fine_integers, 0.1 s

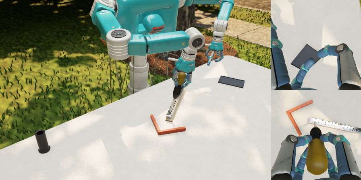R 458 -168 214, -16 -4 -99, 9 99 -5, 26, tips 0 -19 123, 21 0 122, 0 21 123, -19 0 123. L 335 309 131, 2 -4 -100, -97 -26 -1, 13, tips 0 13 111, 96 0 109, 0 -13 111, -96 0 109. Base. Camera 1002 -911 734, -64 56 -53, 66 75 0
45754,-16843,21351,-1419,-29800,664,2641,0,-1929,12303,2051,0,12245,0,2051,12309,-1932,0,12272,33485,30888,13138,24722,-18982,627,1321,0,1317,11097,9555,0,10919,0,-1343,11108,-9601,0,10872,0,0,0

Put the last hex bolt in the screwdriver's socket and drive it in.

45685,-16806,20863,-1442,-29813,643,1141,0,463,10905,-1249,-700,10043,100,-1151,10208,1267,-700,10168,33391,31405,13034,24890,-19118,106,1358,0,1369,11161,9749,0,10726,0,-1396,11113,-9625,0,10849,-4,-1,-2
